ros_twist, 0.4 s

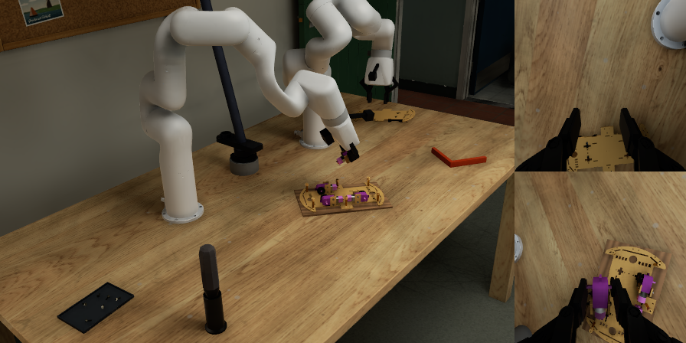R 383 72 146, -1 50 -87, 88 -41 -24, 36. L 186 554 142, 9 -23 -97, -96 -26 -3, 54. Camera 1227 -1187 815, -63 64 -44, 73 68 -6

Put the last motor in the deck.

right_twist: {linear: {x: 0.013, y: 0.022, z: -0.058}, angular: {x: -0.64, y: 0.10, z: -0.25}}
right_gripper: {position: 0.000}
left_twist: {linear: {x: -0.087, y: 0.155, z: -0.048}, angular: {x: 0.51, y: 0.01, z: 0.12}}
left_gripper: {position: 0.054}
